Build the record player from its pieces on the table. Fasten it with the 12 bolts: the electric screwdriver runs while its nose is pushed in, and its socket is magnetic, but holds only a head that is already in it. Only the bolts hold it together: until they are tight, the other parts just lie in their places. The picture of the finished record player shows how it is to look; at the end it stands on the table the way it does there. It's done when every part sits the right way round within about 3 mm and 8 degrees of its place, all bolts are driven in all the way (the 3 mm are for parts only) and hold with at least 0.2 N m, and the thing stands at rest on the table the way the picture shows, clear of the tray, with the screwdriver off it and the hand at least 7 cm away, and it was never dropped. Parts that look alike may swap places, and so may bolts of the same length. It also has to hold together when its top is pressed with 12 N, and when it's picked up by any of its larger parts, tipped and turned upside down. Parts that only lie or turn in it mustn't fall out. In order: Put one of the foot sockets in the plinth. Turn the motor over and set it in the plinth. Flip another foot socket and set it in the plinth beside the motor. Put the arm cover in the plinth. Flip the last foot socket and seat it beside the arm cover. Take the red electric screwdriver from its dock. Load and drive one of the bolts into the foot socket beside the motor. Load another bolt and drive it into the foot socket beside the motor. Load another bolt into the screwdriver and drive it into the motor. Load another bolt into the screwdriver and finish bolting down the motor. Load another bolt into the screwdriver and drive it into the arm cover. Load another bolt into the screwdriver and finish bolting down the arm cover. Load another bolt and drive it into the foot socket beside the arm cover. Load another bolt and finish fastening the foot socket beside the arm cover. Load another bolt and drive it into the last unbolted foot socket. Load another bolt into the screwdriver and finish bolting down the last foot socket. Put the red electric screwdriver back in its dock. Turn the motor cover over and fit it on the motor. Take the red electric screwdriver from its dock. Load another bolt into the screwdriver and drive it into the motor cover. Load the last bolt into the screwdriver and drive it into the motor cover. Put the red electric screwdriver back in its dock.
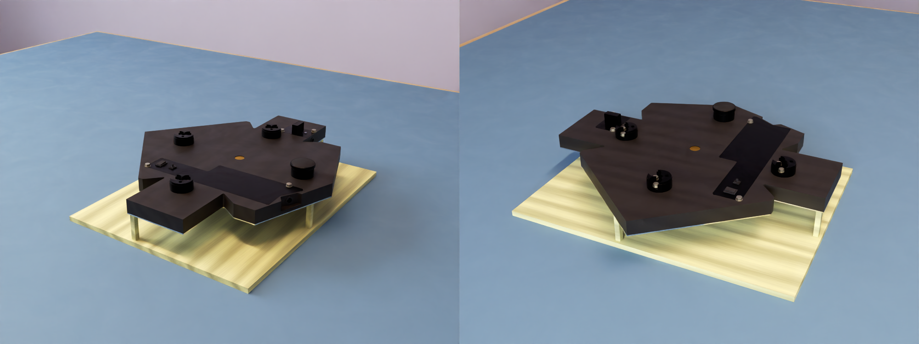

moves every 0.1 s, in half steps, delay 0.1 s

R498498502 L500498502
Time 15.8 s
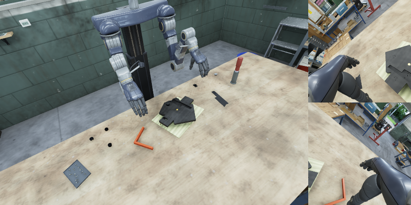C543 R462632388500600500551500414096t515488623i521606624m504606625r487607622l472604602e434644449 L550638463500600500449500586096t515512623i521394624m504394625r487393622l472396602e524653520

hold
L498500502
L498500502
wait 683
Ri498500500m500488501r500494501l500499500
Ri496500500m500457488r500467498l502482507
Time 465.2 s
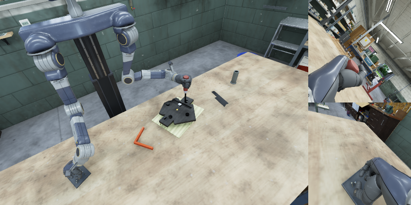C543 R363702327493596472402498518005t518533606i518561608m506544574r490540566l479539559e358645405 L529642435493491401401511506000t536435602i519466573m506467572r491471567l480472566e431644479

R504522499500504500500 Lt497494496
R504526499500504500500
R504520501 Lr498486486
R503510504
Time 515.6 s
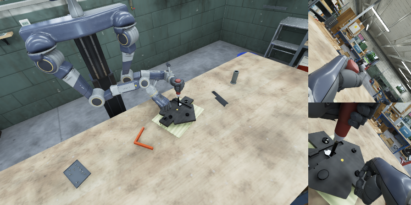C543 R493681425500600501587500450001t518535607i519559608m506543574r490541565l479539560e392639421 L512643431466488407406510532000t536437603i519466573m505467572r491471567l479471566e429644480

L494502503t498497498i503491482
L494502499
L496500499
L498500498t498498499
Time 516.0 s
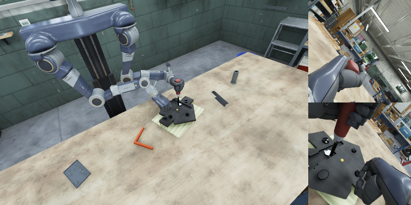C543 R493681425500600501587500450001t518535607i519559608m506543574r490541565l479539560e392639421 L512644431466488407406511532000t536436602i520466573m505467572r491471567l479471565e429644480

L500500500
hold
Lr499486488
hold
hold
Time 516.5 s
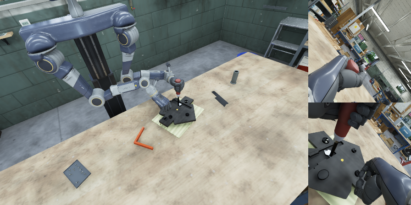C543 R493681425500600501587500450001t518535607i519559608m506543574r490541565l479539560e392639421 L512644431466488406406510532000t536437602i519466573m505467572r491471567l479471565e429644480

hold
Ll499490482
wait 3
Li502491482
hold
hold
L496502503
L496504503
L498506500
L498504500
hold
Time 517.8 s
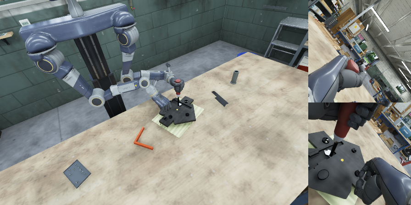C543 R492681425500600501587500450001t518535607i519559608m506543574r490541565l479539560e392639421 L512644431466489406406511532000t536437602i519466573m505467572r491471567l479471565e429644479

L498504502498500502500r498486487
L498506502
hold
L496504501
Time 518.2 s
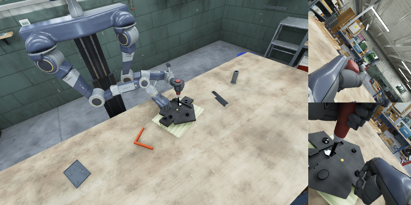C543 R493681425500600501587500450001t518535607i519559608m506543574r490541565l479539560e392639421 L512644431466488407406510533000t536437602i519466573m505467572r491471567l479471565e429644479

hold
hold
hold
hold
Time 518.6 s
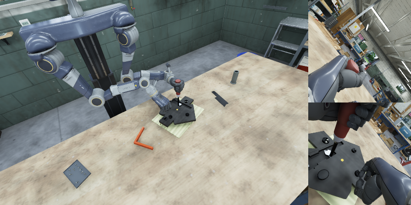C543 R493681425500600501587500450001t518535607i519559608m506543574r490541565l479539560e392639421 L512645431466488407406510533000t536437602i519466573m505467572r491471567l479471565e429644479

hold
L498506500
Ll500489482
hold
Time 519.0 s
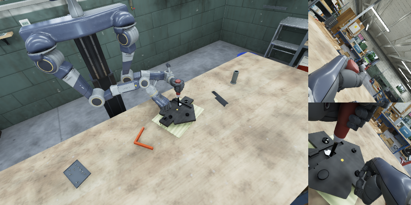C543 R492681425500600501587500450001t518535607i519559608m506543574r490541565l479539560e392639421 L512645431466489407406510532000t536437602i519466573m505467572r491471567l479471565e429644479

L496504503
Lr499486488
L498506502
hold
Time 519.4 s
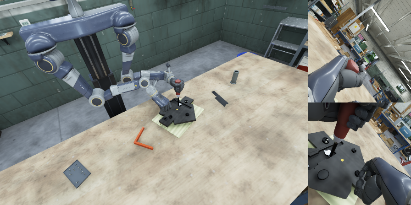C543 R492681425500600501587500450001t518535607i519559608m506543574r490541565l479539560e392639421 L512645431466489407406511533000t536437602i519466573m505467572r491471567l479471566e429644479

Ll499490482
hold
L498506500
hold
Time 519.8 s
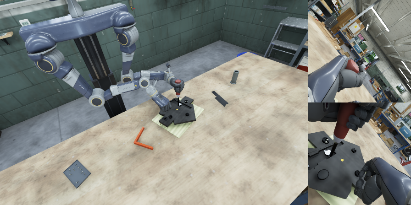C543 R492681425500600501587500450001t518535607i519559608m506543574r490541565l479539560e392639421 L512645431466489407406510533000t536437602i519466573m505467572r491471567l479471565e429644479

hold
hold
L496506503
hold
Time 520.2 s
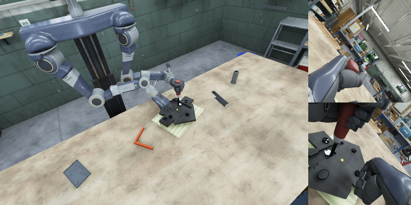C543 R492681425500600501587500450001t518535607i519559608m506543574r490541565l479539560e392639421 L512645431466489407406510533000t536437602i519466573m505467572r491471567l479471565e429644479

hold
hold
hold
L498506500
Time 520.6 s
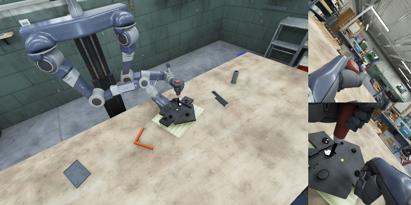C543 R492681425500600501587500450001t518535607i519559608m506543574r490541565l479539560e392639421 L512645431466489407406511533000t536437602i519466573m505467572r491471567l479471565e429644479

hold
hold
L498506502r498486487
hold
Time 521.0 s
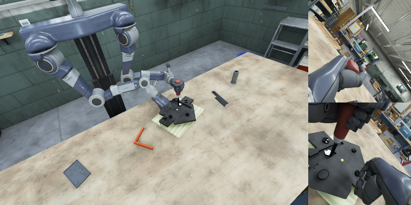C543 R492681425500600501587500450001t518535607i519559608m506543574r490541565l479539560e392639421 L512646431466489407406511533000t536437602i519466573m505467572r491471567l479471565e429644479

hold
hold
hold
R489498496500502500500
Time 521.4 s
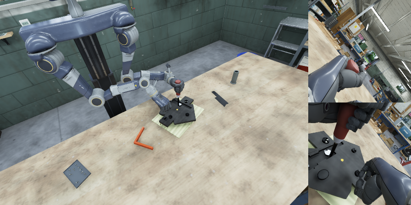C543 R492681425500600501587500450001t518535607i519559608m506543574r490541565l479539560e392639421 L512646431466489407406510533000t536437602i519466573m505467572r491471567l479471565e429644479

R476498489500508500500 L498506502
R460498478500516500500
R445498468500522500500
R431500458498530500500 L496506501
